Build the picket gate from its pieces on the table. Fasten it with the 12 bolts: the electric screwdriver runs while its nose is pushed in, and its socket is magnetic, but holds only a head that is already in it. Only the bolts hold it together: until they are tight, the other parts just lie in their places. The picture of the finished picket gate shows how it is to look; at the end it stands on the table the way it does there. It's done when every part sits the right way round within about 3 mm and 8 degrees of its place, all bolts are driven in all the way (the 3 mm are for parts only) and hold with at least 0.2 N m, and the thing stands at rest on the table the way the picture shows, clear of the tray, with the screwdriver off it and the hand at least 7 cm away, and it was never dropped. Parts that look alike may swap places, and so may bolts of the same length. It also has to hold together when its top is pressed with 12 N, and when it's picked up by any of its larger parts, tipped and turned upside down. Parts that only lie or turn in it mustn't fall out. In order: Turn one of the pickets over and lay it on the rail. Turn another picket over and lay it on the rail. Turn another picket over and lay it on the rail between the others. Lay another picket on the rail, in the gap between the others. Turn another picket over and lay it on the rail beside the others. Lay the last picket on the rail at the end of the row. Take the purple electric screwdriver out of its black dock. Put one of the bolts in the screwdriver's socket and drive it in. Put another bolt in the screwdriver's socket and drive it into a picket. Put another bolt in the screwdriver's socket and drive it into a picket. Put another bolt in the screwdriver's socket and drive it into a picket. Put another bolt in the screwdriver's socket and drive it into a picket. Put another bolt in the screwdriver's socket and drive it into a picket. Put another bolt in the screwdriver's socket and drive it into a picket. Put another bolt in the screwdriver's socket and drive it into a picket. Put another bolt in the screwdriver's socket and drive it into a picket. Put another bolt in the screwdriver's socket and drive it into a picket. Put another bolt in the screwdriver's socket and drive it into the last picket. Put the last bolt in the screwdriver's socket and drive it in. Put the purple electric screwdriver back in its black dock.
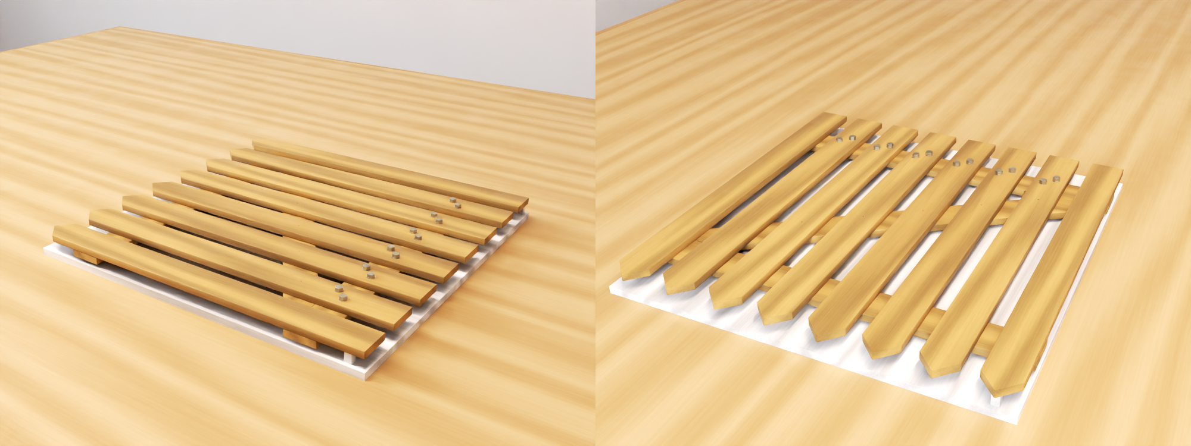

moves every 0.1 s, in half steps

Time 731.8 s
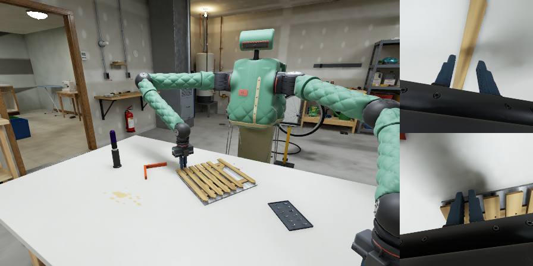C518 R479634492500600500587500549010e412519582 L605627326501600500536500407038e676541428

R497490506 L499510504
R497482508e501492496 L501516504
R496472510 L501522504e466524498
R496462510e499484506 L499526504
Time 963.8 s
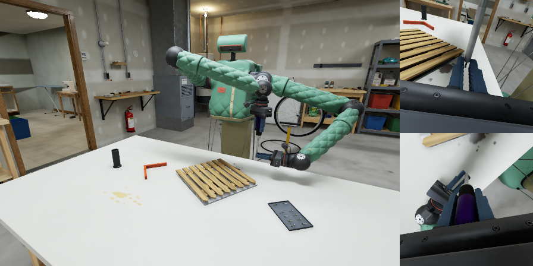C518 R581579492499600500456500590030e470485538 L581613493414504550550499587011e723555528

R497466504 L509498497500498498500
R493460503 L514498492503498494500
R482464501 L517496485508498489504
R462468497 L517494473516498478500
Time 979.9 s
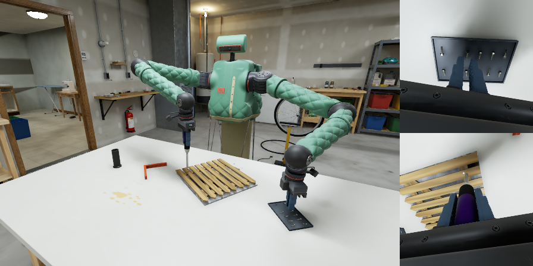C518 R486593479499600500456500590030e410497574 L592632406501600500502500400011e684554491

hold
hold
hold
hold
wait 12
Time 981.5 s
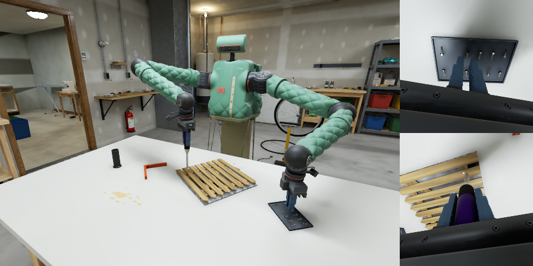C518 R486593479499600500456500590030e410497574 L592632406501600500502500400011e684554491

hold
hold
hold
hold
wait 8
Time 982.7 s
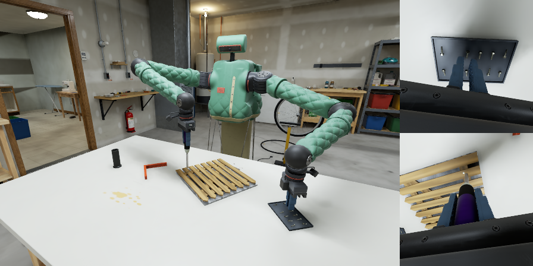C518 R486593479499600500456500590030e410497574 L592632406501600500502500400011e684554491

hold
hold
hold
hold
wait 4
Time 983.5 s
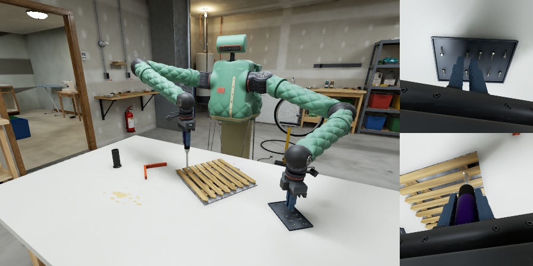C518 R486593479499600500456500590030e410497574 L592632406501600500502500400011e684554491

R501496504 L500498502500498500500
R503498505 L500500502500496500500
R505500507 L499504504500494500500
R507502507 L499506504500494502500
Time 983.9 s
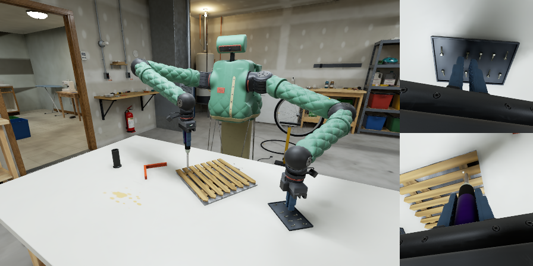C518 R486594480499600500456500590030e410497573 L592632406501600500504500400011e684554491

R507502507 L500508502500494502500
R503502505 L500508502500494500500
R499500504 L500506502500494500500
R497500504 L500506502
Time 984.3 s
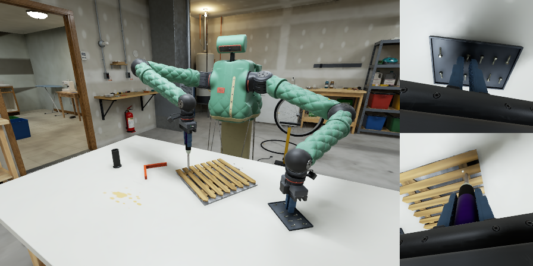C518 R487595480499600500456500590030e410497573 L592635406500600500509500400011e684555491

R499500504 L500504502
R500500502 L499502504
R500502502 L500500502
R499502504
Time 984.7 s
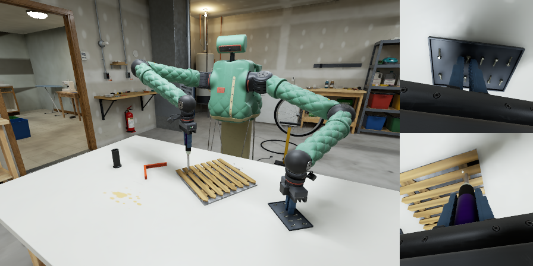C518 R487596480499600500456500590030e410498573 L592636406500600500509500400011e683556491

R499500504 L500498502
R500500502
R500500502
R500500502
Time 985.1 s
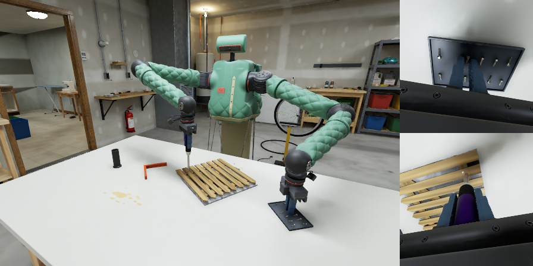C518 R487597480499600500456500590030e410499573 L592636406500600500509500400011e683556491

R499500504
R499502504
R500496502 L500496502
hold
